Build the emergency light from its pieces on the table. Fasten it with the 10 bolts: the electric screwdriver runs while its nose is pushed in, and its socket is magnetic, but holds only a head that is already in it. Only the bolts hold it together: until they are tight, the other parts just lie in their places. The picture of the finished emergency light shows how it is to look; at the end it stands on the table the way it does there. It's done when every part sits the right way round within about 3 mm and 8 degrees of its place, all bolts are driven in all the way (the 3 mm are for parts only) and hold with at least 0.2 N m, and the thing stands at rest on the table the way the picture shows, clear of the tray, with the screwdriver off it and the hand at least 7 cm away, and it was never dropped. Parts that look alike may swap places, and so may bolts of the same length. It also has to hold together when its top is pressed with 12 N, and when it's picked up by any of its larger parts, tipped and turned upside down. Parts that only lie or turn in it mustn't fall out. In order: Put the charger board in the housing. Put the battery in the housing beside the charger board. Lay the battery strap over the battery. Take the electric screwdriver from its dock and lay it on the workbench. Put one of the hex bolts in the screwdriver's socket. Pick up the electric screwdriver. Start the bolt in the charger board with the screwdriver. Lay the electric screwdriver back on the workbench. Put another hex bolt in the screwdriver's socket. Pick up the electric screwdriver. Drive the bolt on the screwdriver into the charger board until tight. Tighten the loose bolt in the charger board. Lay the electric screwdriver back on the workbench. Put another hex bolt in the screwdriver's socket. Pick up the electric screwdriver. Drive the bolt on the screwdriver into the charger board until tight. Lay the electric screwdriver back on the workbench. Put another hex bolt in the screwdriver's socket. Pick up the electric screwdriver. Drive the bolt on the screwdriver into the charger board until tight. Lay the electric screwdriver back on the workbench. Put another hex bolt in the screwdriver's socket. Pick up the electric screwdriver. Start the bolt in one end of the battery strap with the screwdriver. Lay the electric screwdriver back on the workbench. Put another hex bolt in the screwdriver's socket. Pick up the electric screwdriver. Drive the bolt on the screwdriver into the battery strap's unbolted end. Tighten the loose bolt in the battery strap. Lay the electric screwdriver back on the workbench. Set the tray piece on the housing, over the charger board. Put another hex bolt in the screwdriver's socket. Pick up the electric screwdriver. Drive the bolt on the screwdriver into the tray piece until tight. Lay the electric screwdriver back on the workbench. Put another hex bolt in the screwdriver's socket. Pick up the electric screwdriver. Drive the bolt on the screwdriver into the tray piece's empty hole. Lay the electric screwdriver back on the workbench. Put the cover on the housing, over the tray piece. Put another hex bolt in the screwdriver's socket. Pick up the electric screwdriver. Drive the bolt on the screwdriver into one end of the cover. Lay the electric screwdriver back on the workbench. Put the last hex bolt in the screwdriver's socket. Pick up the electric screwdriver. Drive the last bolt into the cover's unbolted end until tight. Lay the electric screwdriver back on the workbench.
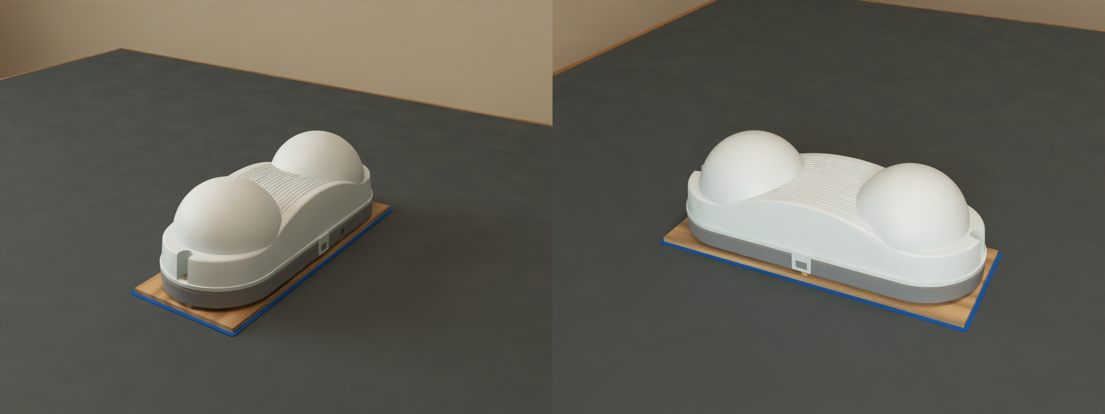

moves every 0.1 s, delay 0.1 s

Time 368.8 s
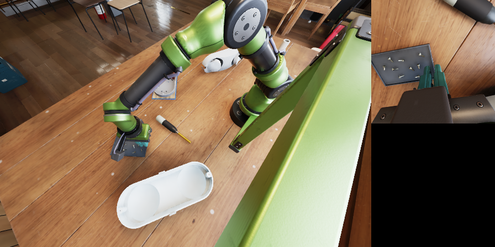C562 R457622293499600500600501495009e521526317

R500510500500500499500
R500514500e492507505
R500515500
R499512500
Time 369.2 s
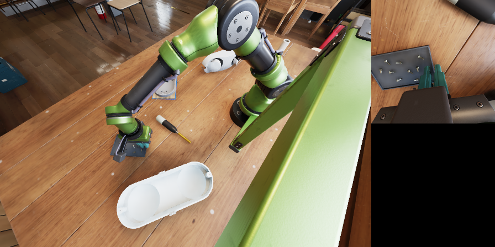C562 R457627293500600500600500495009e518528318

R499509499
R500506499
R500503500
hold
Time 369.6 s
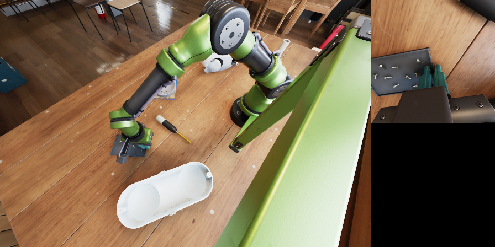C562 R457631293500600500600500495009e517530318

hold
R500500500500500500491
hold
hold
hold
